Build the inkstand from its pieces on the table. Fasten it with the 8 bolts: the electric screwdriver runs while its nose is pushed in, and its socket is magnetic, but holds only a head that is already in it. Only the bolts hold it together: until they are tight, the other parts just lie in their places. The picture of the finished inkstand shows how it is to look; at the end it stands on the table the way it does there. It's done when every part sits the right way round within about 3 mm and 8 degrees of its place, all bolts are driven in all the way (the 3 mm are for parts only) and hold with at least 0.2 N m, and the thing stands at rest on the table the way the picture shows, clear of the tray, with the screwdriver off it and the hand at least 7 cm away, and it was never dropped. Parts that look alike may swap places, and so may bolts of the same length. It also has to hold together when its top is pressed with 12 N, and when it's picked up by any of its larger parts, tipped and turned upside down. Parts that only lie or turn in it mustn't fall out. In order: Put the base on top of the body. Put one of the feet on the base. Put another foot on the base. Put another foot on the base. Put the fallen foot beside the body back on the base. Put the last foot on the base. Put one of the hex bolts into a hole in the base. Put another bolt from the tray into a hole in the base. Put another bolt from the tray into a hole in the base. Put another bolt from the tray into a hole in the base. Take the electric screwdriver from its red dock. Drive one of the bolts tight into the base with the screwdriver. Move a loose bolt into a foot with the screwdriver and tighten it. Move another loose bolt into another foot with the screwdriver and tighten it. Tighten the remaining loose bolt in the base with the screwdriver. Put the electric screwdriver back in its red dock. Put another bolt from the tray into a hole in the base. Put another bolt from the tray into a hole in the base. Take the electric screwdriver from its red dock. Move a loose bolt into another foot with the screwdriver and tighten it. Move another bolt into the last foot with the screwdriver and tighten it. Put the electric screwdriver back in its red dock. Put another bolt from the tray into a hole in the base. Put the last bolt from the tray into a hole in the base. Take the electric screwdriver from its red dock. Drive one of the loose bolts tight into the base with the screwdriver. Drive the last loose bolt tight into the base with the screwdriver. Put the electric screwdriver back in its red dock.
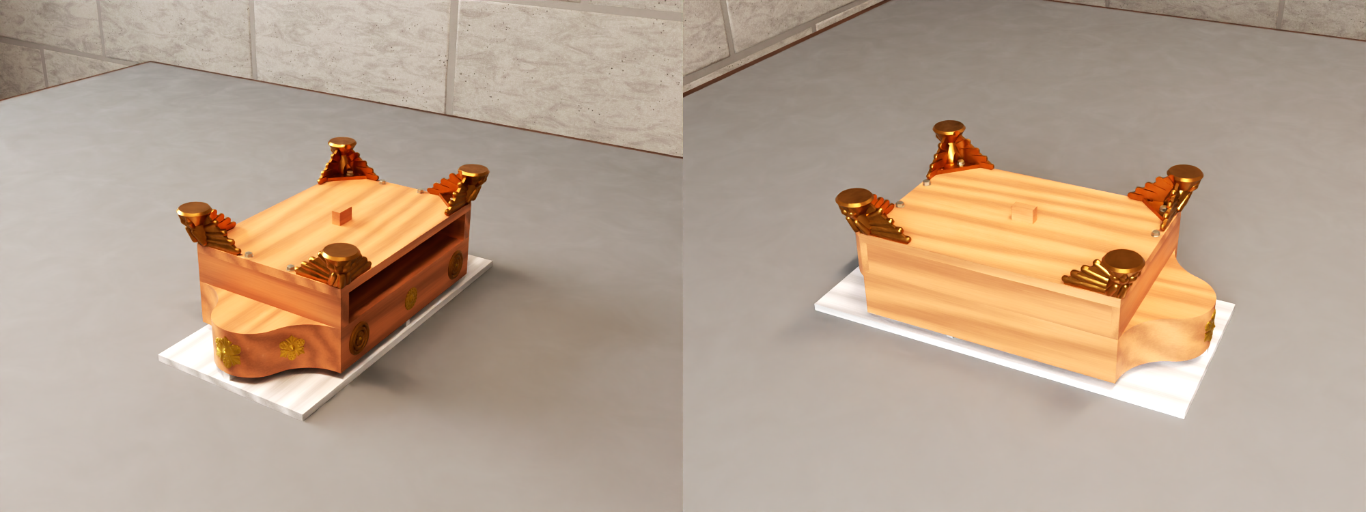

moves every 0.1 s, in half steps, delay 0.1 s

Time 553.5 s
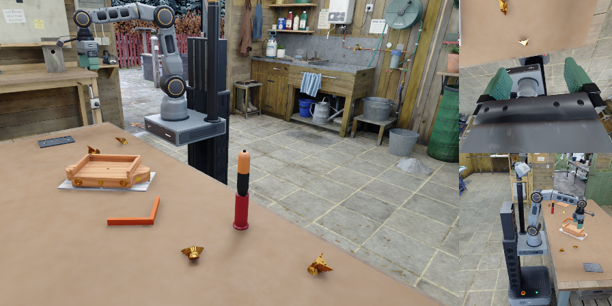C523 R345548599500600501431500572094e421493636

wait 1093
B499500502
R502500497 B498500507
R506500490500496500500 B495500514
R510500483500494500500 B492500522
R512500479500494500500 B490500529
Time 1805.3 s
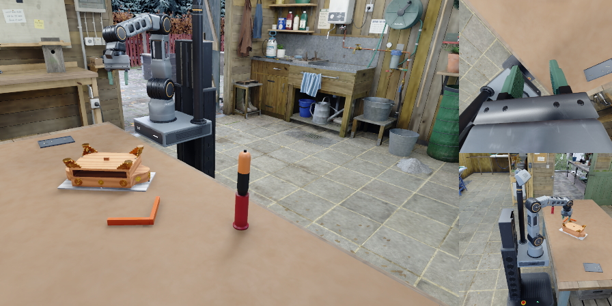C523 R385560571506597476404499474048e411501662

R492500502500502500500
hold
R499500502
hold
hold
hold
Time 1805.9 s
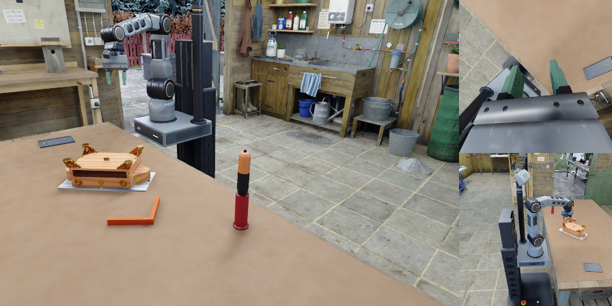C523 R383560572506597476403499475048e411501663

R498500499
R500500500 B500500500
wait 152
R497502501500502500500
R492506502502506497500
R482512506502514492503
R469520509506524487500
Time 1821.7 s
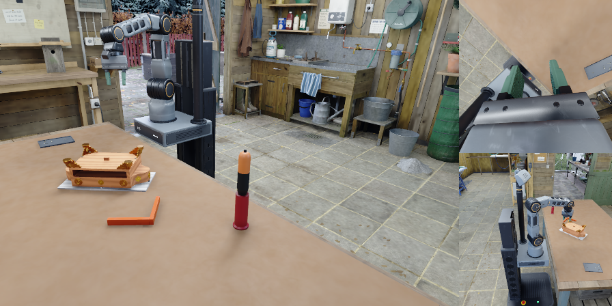C523 R381561572507597476402502480048e410501662

R455530513507536481496
R440538515510546476500
R430546519512554472491
R427548521512558468500
R424548522512560468492
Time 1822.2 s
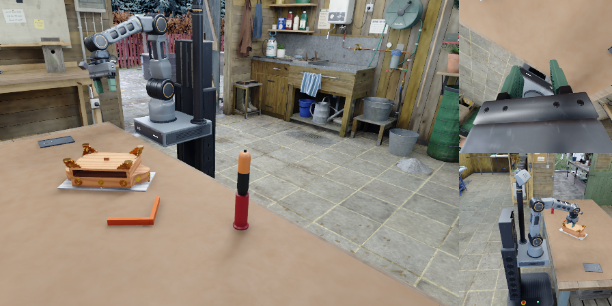C523 R366571576520596480406524522042e405502653

R423550519512560468500
R425552520512560468500
R425552520512558468500
R425550520512558468495
R423550519513558466500
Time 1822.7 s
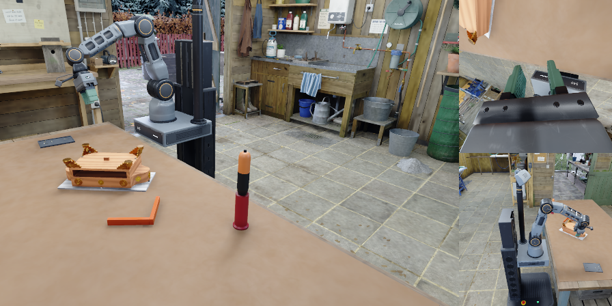C523 R346584581536590475441543569035e389506642

R425550520512558465500
R423550519512558465500
R421550518512558465496
R422550516510556464500
R422550516509556461500
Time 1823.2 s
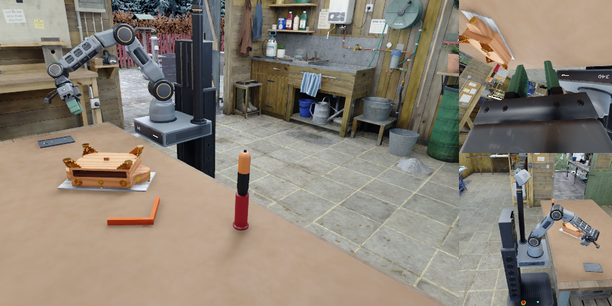C523 R326597586548579462498544590031e368516638

R420550517509556461500
R420548517509556461496
R419548519509554459500
R417550518507554457500
R415550517505554456500
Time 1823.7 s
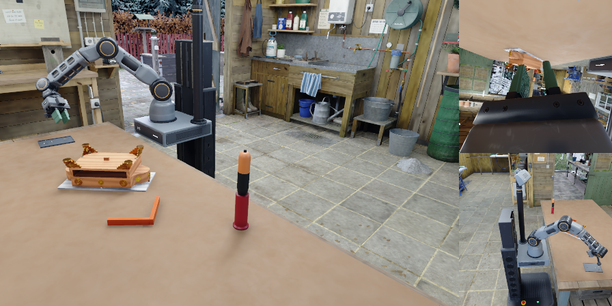C523 R305610590551565444555525579027e348533640

R420548517503550460496
R430548516503542464500
R442550514501534471500
R460548509501524479500
R476542504499516486500
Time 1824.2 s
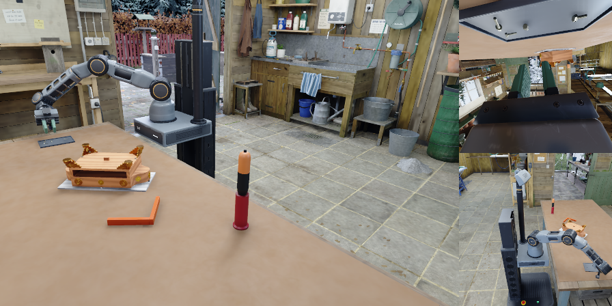C523 R289623594547551428583502555023e336553644

R488534500
R496526500
R500516500
R500510500
hold
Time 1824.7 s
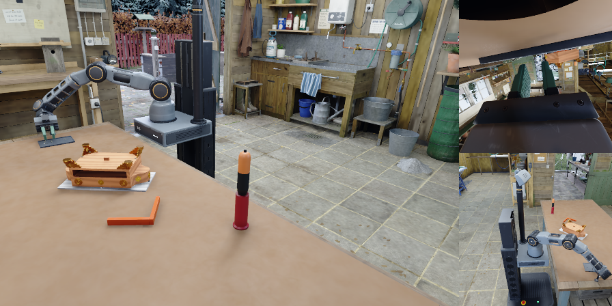C523 R287629595546550426585499552023e335559645

hold
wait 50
R500500500500500500495
R501502503
R501504505500500500488
R503506507
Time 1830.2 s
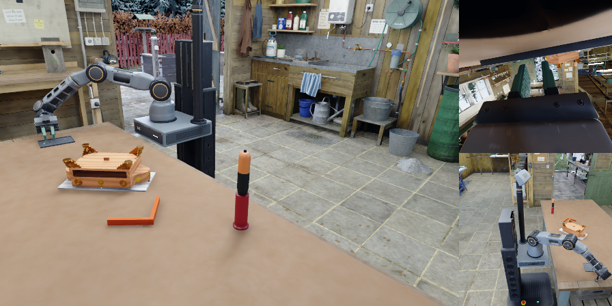C523 R287630595546550426585499552023e334559645

R505506508500500500487
R503506507
R501506503
R500506500
R500506500
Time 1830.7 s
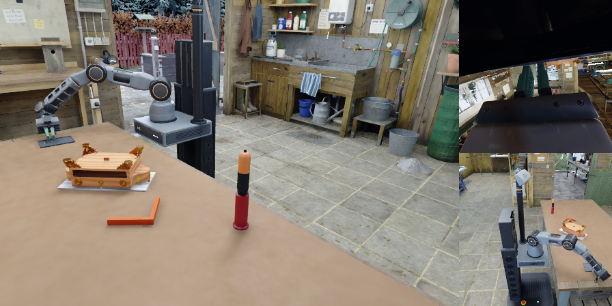C523 R288631596546550426585499552010e334559645

R500504500
R500504500
R500504500
R500506500
hold
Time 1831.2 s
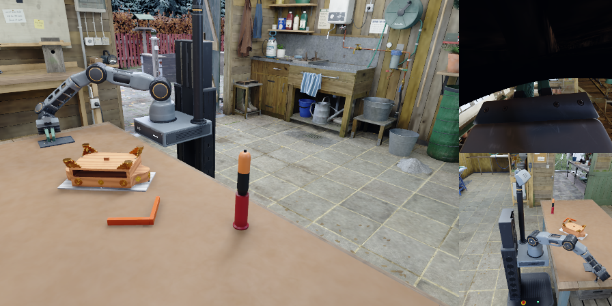C523 R288632596546550426585500552010e334560645

R500506500
hold
R500500500
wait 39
R500500500500500500490
hold
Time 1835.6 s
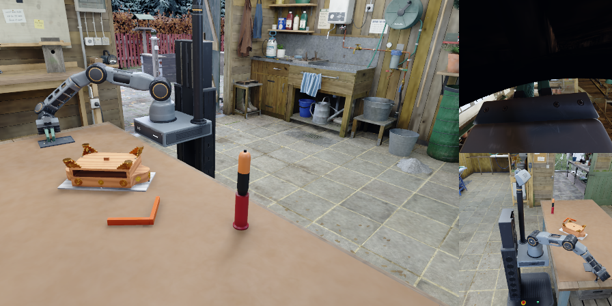C523 R288632596546550426585499552010e334560645

hold
hold
hold
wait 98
R500498500
R501494498
